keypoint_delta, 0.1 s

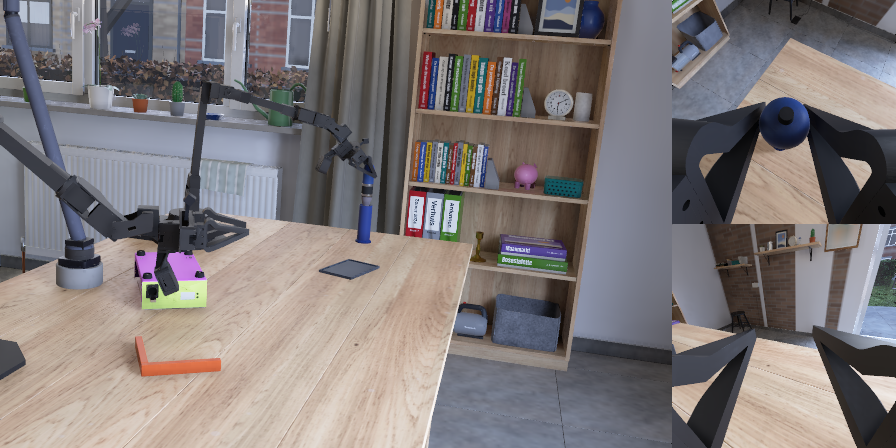R -141 300 1252, 98 1 20, 20 -1 -98, 52. L 128 333 2210, 68 71 17, 25 0 -97, 33. Camera 1298, 2 22 98, 100 -7 0

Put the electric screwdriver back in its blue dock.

R500500500501500496499500505 L500506500499501504501501496
